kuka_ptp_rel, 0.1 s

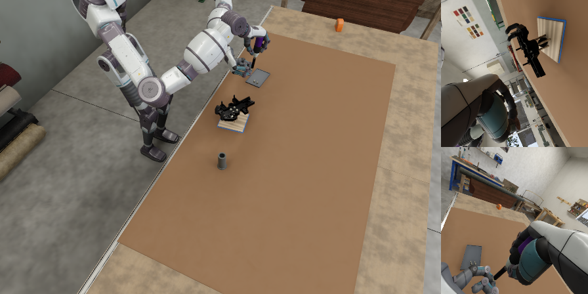R joints 79 28 -52 105 62 -72 9, 716 61 1101, 7 13 -99, 60 79 14, 25, tips 21 37 152, 33 82 154, 9 83 153. L joints 69 46 -83 120 -30 -52 8, 711 62 979, 95 26 -18, -27 96 -3, 0, tips 25 -49 132, 28 -68 134, 9 -55 79. Torso joints 510. Base. Camera 1094 -1167 2033, -25 54 -80, 91 42 0

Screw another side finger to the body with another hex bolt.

R: PTP_REL {A1 0.02, A2 0.04, A3 0.03, A4 -0.08, A5 0.50, A6 -0.02, A7 -0.56}
R: GRIP(9.9)
L: PTP_REL {A1 -0.01, A2 0.01, A3 0.02, A4 -0.07, A5 -0.02, A6 0.08, A7 0.05}
